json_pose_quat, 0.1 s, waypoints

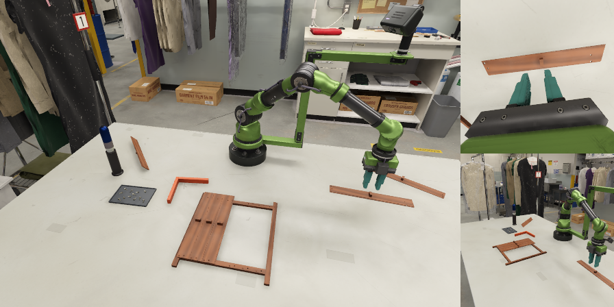R 175 479 66, 0 0 -100, 1 100 0, 30. Camera 987 174 691, -80 -21 -56, -24 97 -2
{"arm": {"position": [0.175, 0.479, 0.066], "rotation": [0.001, 0.007, 1.000, 0.001], "gripper": 0.030}}

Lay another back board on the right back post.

{"arm": {"position": [0.163, 0.494, 0.064], "rotation": [0.002, 0.024, 1.000, 0.001]}}
